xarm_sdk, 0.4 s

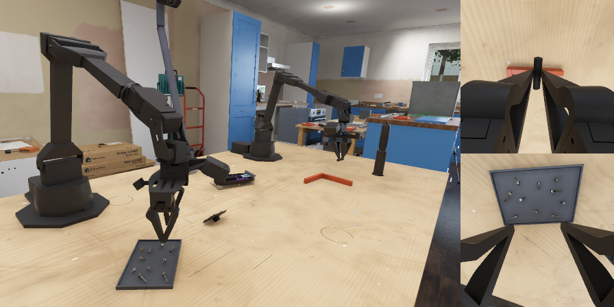R 447 -412 76, 0 -1 -100, -72 70 -1, 62. L 491 389 98, 8 -1 -100, 99 -9 8, 10. Camera 836 -689 337, -64 74 -23, 75 66 4
right.set_servo_cartesian([447.0, -412.2, 76.4, -179.7, -0.2, -134.3])
right.set_gripper_position(795)
left.set_servo_cartesian([490.6, 389.1, 97.9, 175.3, 0.3, 84.6])
left.set_gripper_position(124)

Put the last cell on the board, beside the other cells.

right.set_servo_cartesian([447.0, -412.0, 76.5, -179.7, -0.2, -134.3])
left.set_servo_cartesian([475.9, 303.4, 102.3, 175.6, 1.0, 82.1])
left.set_gripper_position(81)
